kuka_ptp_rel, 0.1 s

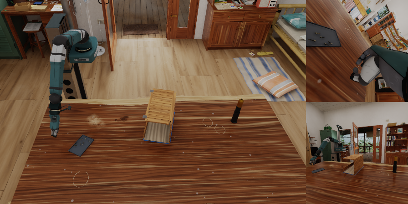R joints 98 63 77 -4 -14, -29 -705 68, -16 -12 -98, 6 -99 11, 6, tips 17 32 106, 18 62 108, 7 43 74. Torso joints 666. Base. Camera 556 -1692 1282, 3 72 -69, 100 -3 1

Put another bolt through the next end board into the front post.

PTP_REL {A1 0.07, A2 0.03, A3 -0.03, A4 -0.01, A5 -0.10}
GRIP(6.0)
SET_base({forward 7.6, left 0.0, turn_left -0.11})
